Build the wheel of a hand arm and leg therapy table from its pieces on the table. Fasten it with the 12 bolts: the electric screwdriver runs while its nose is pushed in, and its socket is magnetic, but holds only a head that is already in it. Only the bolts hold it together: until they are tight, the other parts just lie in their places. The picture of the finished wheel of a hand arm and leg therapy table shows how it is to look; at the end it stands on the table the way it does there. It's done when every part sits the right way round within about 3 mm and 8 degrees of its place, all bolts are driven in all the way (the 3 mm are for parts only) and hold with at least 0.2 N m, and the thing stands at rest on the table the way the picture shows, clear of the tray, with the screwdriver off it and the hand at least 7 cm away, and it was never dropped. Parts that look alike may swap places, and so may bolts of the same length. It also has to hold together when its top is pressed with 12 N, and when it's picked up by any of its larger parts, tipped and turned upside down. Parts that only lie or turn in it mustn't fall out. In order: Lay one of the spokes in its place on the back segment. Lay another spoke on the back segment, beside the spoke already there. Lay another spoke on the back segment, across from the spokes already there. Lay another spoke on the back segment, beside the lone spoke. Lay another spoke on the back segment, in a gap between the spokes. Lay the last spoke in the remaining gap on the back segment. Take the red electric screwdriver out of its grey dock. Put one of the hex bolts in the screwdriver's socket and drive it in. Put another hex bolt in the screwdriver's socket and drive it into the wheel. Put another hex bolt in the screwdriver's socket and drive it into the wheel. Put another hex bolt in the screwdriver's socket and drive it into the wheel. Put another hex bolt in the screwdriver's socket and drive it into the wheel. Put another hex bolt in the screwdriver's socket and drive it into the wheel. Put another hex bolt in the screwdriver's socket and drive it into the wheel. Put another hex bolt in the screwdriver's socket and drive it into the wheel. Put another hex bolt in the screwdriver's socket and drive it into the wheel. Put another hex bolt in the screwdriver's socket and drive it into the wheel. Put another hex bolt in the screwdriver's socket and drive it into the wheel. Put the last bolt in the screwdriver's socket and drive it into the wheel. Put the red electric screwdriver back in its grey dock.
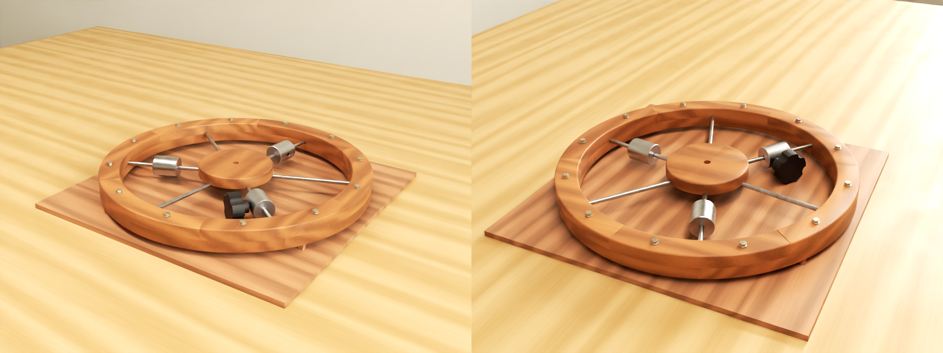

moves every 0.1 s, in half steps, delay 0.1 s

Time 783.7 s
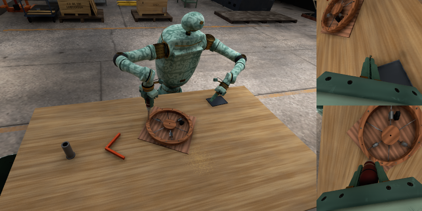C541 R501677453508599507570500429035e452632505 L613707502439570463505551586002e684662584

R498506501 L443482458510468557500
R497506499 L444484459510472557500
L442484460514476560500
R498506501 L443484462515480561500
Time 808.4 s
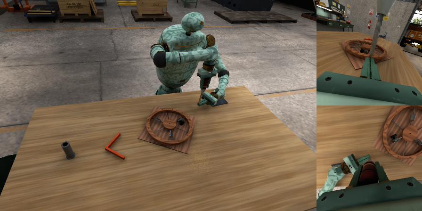C541 R588661482504599490406500465035e515614480 L588699483417509445445500583002e660693581

R501500502500496500500
R501500502500484500500
R501500502500474500500
R502498504499472498500
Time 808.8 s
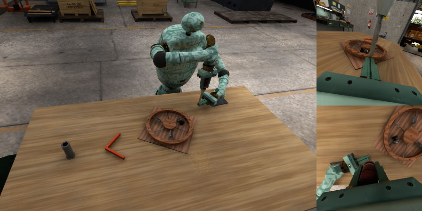C541 R588662482505599491411500455035e514614480 L588699483417509445445500583002e660693581

R502498504500472500500
R501500502500472500500
R498498501500472500500
R496498500500472500500
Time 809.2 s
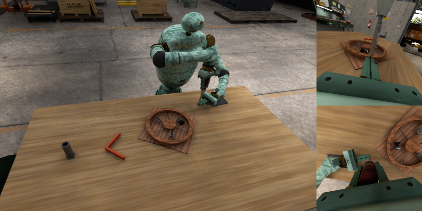C541 R589662483507599492422500437035e513614480 L588699483417509445445500583002e660693581

R496498500500472500500
R498498501498472501500
R499498503498472501500
R501498502498472501500
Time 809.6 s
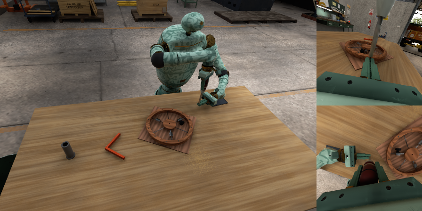C541 R589662483509599494438501422035e512615480 L587699483417508445445500583001e660693581

R501498502498472501500
R501498502498472501500
R501498502498472501500
R499498503500472500500
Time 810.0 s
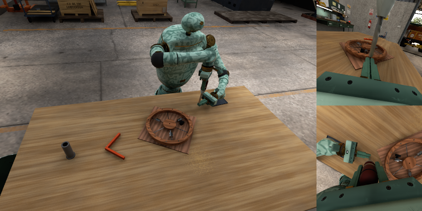C541 R589662483510599496456501410035e512614480 L588699483417509445444500583001e660693581

R499500503500472500500
R499498503498472501500
R499498503498472501500
R501498502500472500500
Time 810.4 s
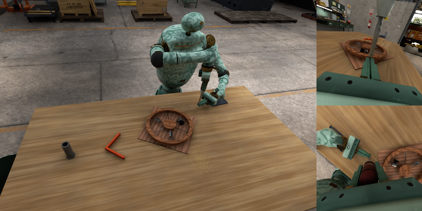C541 R589662483511599498476500403035e511614480 L588699483417509445444500583001e660693581

R501498502500472500500
R499498503500472500500
R499498503500472500500
R499498503500472500500
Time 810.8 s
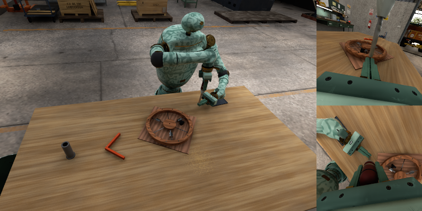C541 R589662483511599500495501400035e511614480 L588699483417509445445500583001e660693581

R499500503500474500500
R499500503500478500500
R499498503500484500500
hold
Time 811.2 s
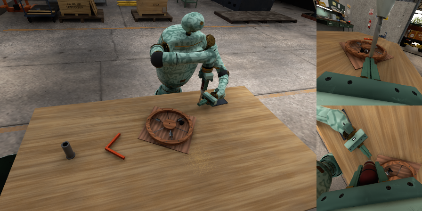C541 R589662484511599502513501401035e511614480 L588699483417509445445500583001e660693581

hold
hold
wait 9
L499498503500500500514
L499498503500500500509
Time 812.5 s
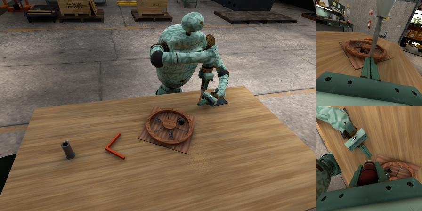C541 R589662484511599502515501401035e511614480 L588699484417509445445500583002e660693581

hold
R500498500
hold
R496496502 L503496503
R492494501 L510492508
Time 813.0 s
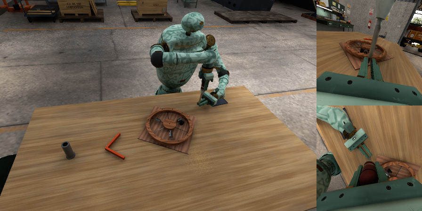C541 R589662484510599502515501401035e511614480 L588698484417509445445500583010e661693581

R479494498500506500500 L520480515
R463496495500516500500 L530466522
R439498491500532500500 L535448524
R422500487500550500500 L537436527
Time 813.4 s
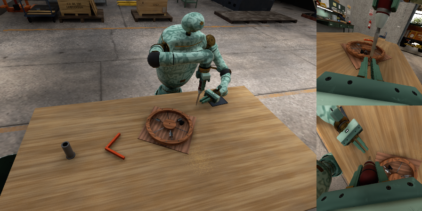C541 R583662482511599501506500400035e506614480 L593693487417509445444500583010e665691584

R411502483500566500500 L537426529
R410502482501578502500 L539424528
R409502484501584502500 L538428525
R412502485501584502500 L533438520
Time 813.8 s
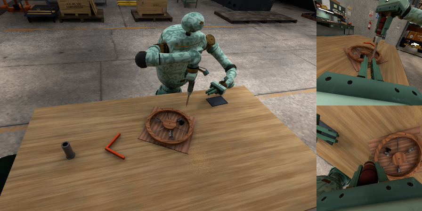C541 R562663478510599495449501414035e485618484 L602676493417509444444500583010e677680589

R410500486498584501500 L524454518
R410500486499584503500 L515470513
R409500489501584502500 L508484507
R407502489500584500500
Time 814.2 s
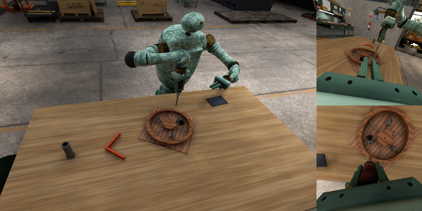C541 R542664474504599490408500461035e469623491 L606669496417509445444500583010e680677592

R407502489500584500500 L498498501
R411504488501584502500
R414504489501580502500
R416504490501572502500
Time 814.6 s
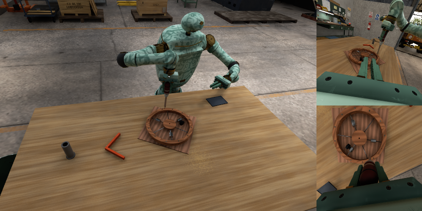C541 R525665472499599489401500515035e460627498 L606669496417509445445500583010e680677592

R426508492500556500500
R441512492500538500500
R460514494501522502500
R476512496
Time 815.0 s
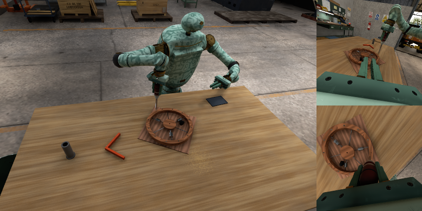C541 R511668470495599491413501550035e451632506 L606669496417509445445500583010e680677592

R488506499
hold
hold
hold
hold
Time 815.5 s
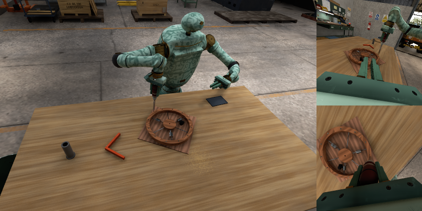C541 R508670469494599491414500551035e450633508 L606669496417509445445500583010e680677592

hold
hold
hold
hold
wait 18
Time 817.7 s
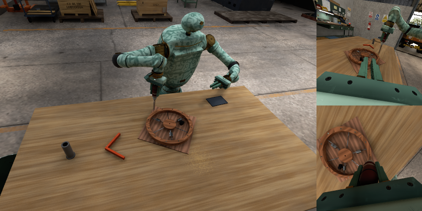C541 R508670469494599491414500551035e450633508 L606669496417509445445500583010e680677592

hold
hold
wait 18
R500498500
R498502496
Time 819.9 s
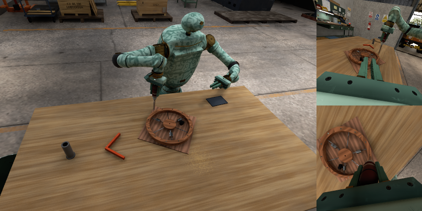C541 R508670469494599491414500551035e450633508 L606669496417509445445500583010e680677592

R497504493
R498504495
R499504498
R501504502
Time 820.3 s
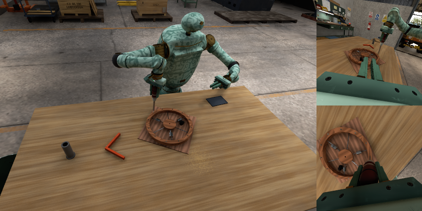C541 R508671468494599491414500551035e450633508 L606669496417509445445500583010e680677592

R501502502
R498500501
hold
R499498503
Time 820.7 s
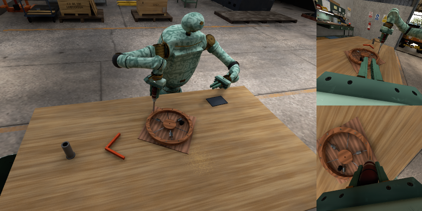C541 R508672468494599491414500551035e450634508 L606669496417509445445500583010e680677592

R501500502
R501502502
hold
hold
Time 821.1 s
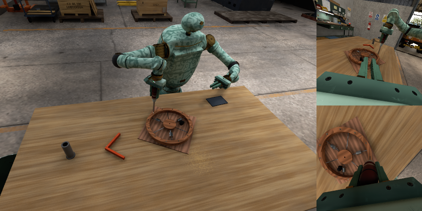C541 R508673468494599491414500551035e450634508 L606669496417509445445500583010e680677592

R498498501
hold
hold
R501496502
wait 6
R500498500
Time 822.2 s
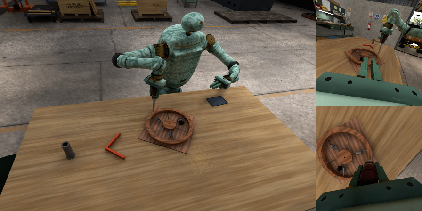C541 R508673468494599491414500551035e450634508 L606669496417509445445500583010e680677592

R500504500
R500508500
hold
hold
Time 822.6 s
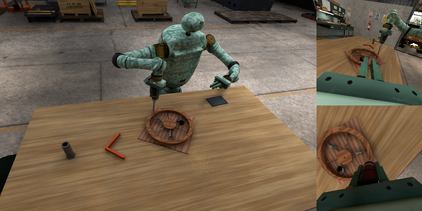C541 R508674467494599491414500551035e450634508 L606669496417509445445500583010e680677592

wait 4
R501498502
hold
R501500502
R498500501
R498500501
R498500501
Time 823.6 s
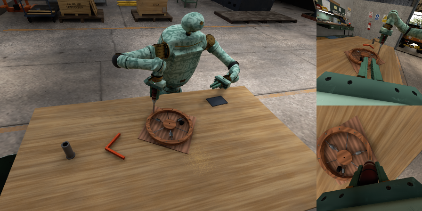C541 R508675468494599491414500551035e449634508 L606669496417509445445500583010e680677592

hold
R501502502
R501502502498500501500
R498496501500500500500
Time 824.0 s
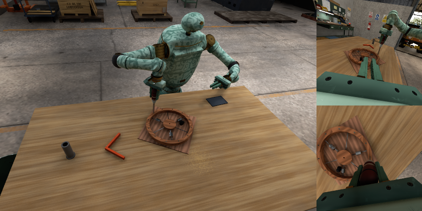C541 R508675468495599491414500551035e449634508 L606669496417509445445500583010e680677592

R498496501
hold
hold
hold
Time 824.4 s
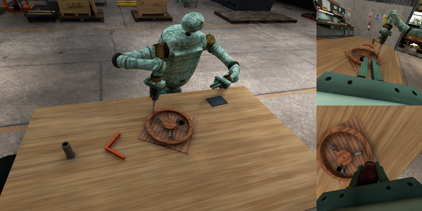C541 R508675468495599491414500551035e449634509 L606669496417509445445500583010e680677592

R500498500
hold
hold
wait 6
R501502502498500501500
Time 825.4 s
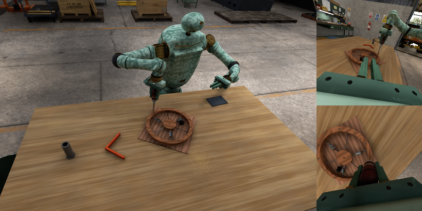C541 R508675467495599491414500551035e449634508 L606669496417509445445500583010e680677592

R501506502
R500510500
R501510497
R502508499501500502500
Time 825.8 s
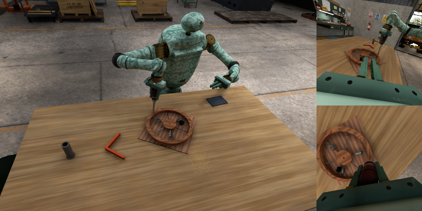C541 R508676468494599491414500551035e450634508 L606669496417509445445500583010e680677592

R504508498
R501508502497500503500
R498506505496500500500
R494506505495500498500
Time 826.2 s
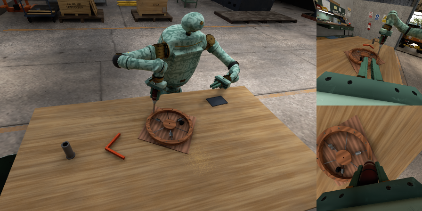C541 R509676468493599491414498551035e450634507 L606669496417509445445500583010e680677592

R492506501497500497500
R493508499500500496500
R494508496502500495500
R498508495504500498500
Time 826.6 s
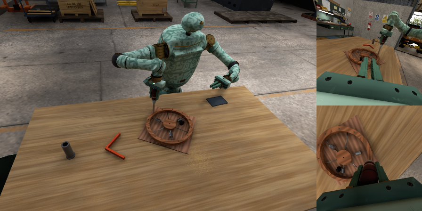C541 R507676468496599490414501551035e449635510 L606669496417509445445500583010e680677592

R501508493504500500500
R503506497503500503500
R504506498
R503508503499500503500
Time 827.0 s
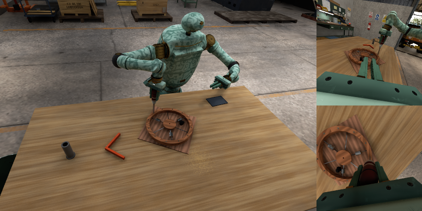C541 R508676467494600493414499551035e450634508 L606669496417509445445500583010e680677592

R503508503497500503500
R499508503497500499500
R495508502498500496500
hold
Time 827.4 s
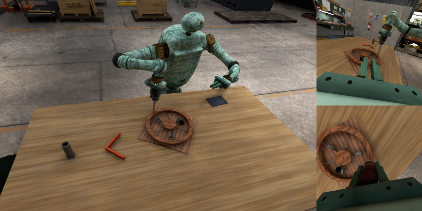C541 R508676468494599491414499551035e450634508 L606669496417509445445500583010e680677592

hold
hold
hold
hold
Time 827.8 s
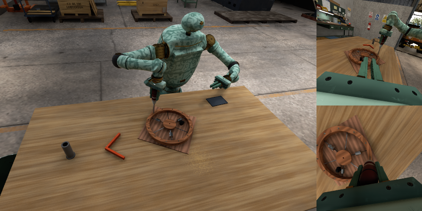C541 R508676468494599491414500551035e449634508 L606669496417509445445500583010e680677592

hold
hold
hold
hold
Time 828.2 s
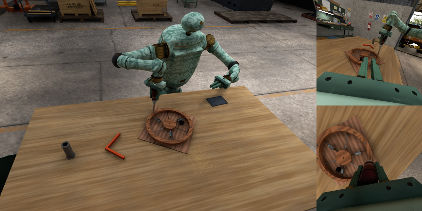C541 R508677468494599491414500551035e449635508 L606669496417509445445500583010e680677592

hold
hold
hold
hold
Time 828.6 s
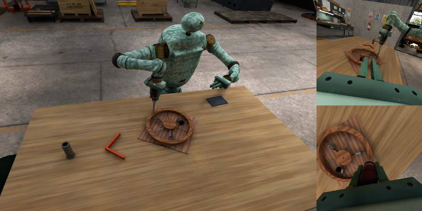C541 R508677468494599491414500551035e449635508 L606669496417509445445500583010e680677592

hold
hold
hold
hold
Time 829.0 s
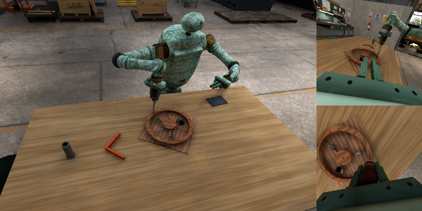C541 R508677468494599491414500551035e449635508 L606669496417509445445500583010e680677592

hold
hold
R500508500
hold
